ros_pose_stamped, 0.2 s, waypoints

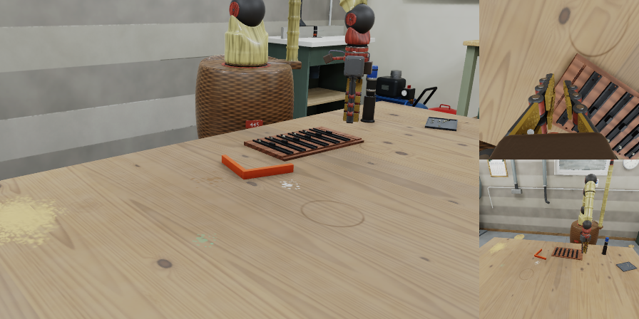R 467 239 67, 0 0 -100, 87 -49 1, 15. Base. Camera 1772 -334 389, -93 17 -32, 17 98 2
pose: {position: {x: 0.4671, y: 0.2387, z: 0.0669}, orientation: {x: 0.864, y: 0.503, z: 0.001, w: 0.002}}
gripper: {position: 0.0149}
base: {forward: 0.0000, left: 0.0000, turn_left: 0.000}

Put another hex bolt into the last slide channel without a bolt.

pose: {position: {x: 0.4729, y: 0.3291, z: 0.0669}, orientation: {x: 0.964, y: 0.266, z: 0.002, w: 0.000}}
base: {forward: -0.0002, left: 0.0003, turn_left: 0.000}
